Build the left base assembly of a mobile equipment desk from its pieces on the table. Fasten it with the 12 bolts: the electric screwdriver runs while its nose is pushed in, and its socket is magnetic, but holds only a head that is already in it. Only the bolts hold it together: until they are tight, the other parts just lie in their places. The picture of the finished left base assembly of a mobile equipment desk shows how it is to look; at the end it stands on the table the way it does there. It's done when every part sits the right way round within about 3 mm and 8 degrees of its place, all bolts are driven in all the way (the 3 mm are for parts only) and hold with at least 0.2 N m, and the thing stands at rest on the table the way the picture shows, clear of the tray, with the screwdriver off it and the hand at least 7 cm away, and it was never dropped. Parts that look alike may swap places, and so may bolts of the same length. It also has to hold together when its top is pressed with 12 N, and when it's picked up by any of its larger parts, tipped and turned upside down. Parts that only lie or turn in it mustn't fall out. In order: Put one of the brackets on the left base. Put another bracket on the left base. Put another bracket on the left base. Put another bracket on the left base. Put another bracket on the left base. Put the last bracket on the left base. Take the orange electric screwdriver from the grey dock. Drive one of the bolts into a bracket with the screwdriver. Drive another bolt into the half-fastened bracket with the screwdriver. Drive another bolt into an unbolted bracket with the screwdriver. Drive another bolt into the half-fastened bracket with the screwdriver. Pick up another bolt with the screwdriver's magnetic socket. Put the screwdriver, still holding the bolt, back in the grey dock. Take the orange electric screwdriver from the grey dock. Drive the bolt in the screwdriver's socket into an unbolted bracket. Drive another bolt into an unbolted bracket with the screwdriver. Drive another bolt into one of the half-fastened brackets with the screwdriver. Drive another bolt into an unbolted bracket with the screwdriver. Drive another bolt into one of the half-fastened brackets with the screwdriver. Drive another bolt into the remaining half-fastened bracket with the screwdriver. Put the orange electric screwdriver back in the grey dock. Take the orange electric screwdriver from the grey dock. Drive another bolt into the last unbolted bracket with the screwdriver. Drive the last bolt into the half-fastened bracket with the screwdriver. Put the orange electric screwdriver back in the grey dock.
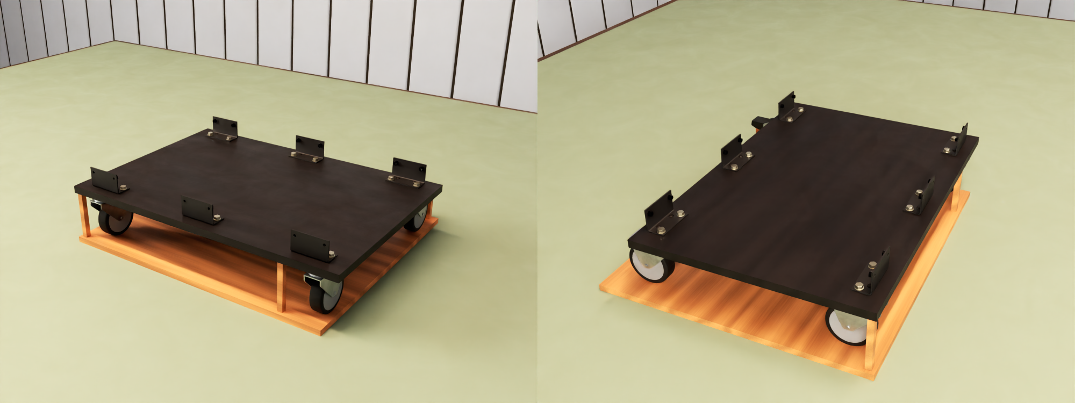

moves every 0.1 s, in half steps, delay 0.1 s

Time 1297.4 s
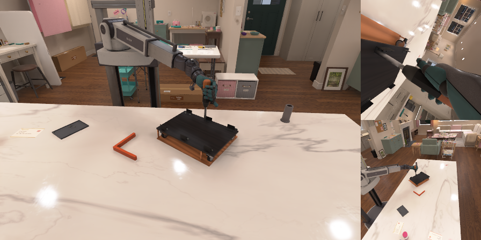C531 R528593444472531409596508473000t565596578i521541587m505533579r489531574l472539572e496566511

R477454499
R458458495504498501500
R439476483519494502500
R422490471528490504500
R409504471530490504500
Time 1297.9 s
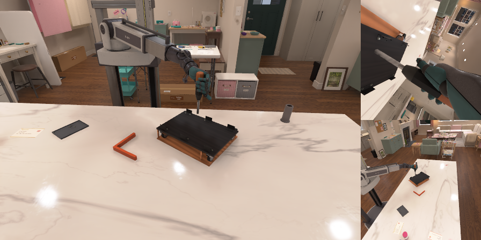C531 R518584441474537411597512477000t565596578i521541587m505533579r489531573l472539572e488556510

R402510477527490502500
R402512483525490502500
R400512484524492505500
R400514486524492505500
R403518487521492503500
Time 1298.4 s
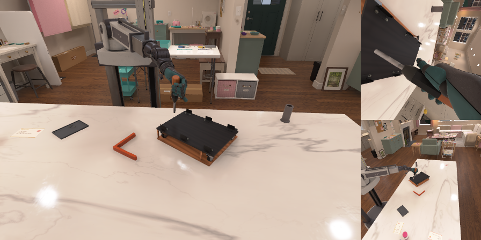C531 R492588436480555419597520489000t565596578i521541587m505533579r489531573l472539572e463549500

R400524486521492503500
R398528486522494505500
R401528490520494506500
R404530491520494506500
R406530491520494506500
